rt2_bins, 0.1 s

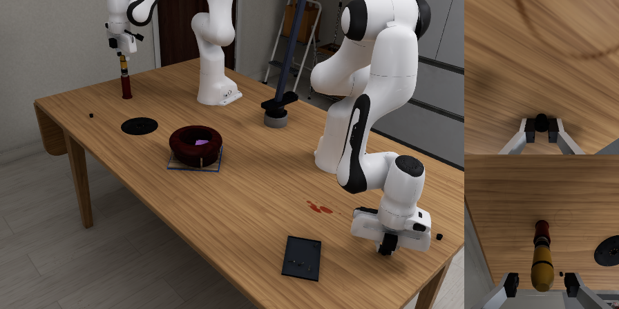R 362 -623 204, 1 -1 -100, 0 100 -1, 56. L 329 735 19, 0 0 -100, -50 87 0, 15. Camera 1236 1090 859, -57 -63 -53, -75 66 3

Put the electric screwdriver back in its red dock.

0 129 129 134 128 128 128 78 128 128 128 128 128 128 222
